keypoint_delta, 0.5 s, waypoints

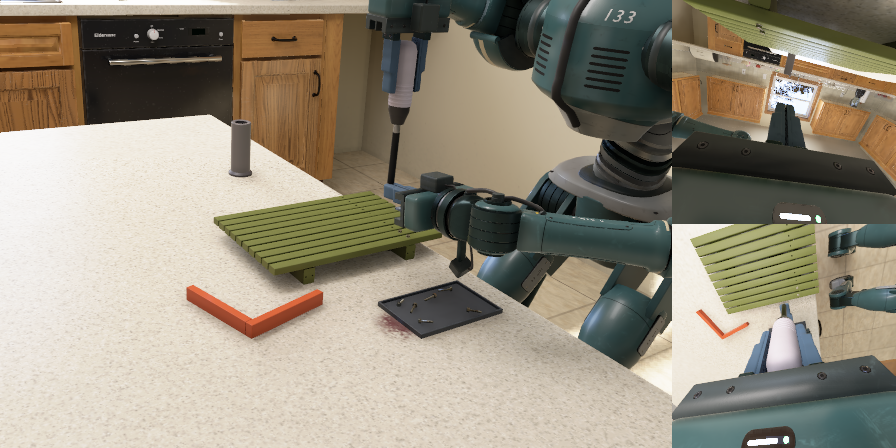R 108 207 1009, 0 100 -1, 84 1 55, 33. L 113 368 999, -54 12 83, -84 0 -54, 1. Base. Camera 490, 3 39 92, 100 -7 0

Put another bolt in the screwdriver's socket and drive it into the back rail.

R500501500528501519473500482 L501499499491500493510500505
